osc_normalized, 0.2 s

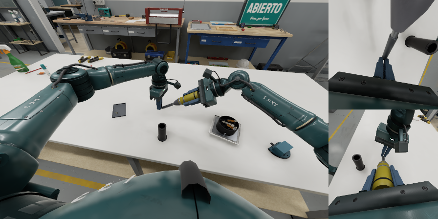R 527 -9 177, 9 79 -60, 93 16 34, 37. L 543 122 93, -12 0 -99, -97 20 12, 4. Base. Camera 109 15 522, 69 13 -71, 18 -98 0

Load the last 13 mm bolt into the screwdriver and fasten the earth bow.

[-0.003, 0.004, 0.002, -0.041, -0.270, 0.208, 1.00, 0.010, -0.008, -0.007, 0.000, 0.000, 0.000, 1.00, 0.000, 0.000, 0.000]
